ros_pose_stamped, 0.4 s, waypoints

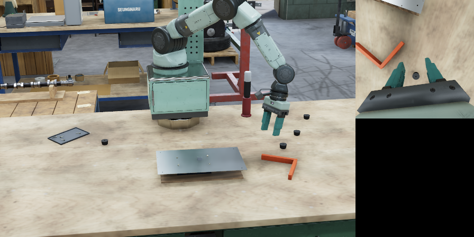R 358 320 92, 10 -20 -97, -89 -45 0, 54. Camera 2013 -197 838, -92 9 -38, 10 99 -2
pose: {position: {x: 0.3581, y: 0.3205, z: 0.0918}, orientation: {x: 0.847, y: -0.519, z: 0.095, w: 0.060}}
gripper: {position: 0.0539}

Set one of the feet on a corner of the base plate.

pose: {position: {x: 0.3383, y: 0.3783, z: 0.0557}, orientation: {x: 0.885, y: -0.465, z: 0.004, w: 0.005}}
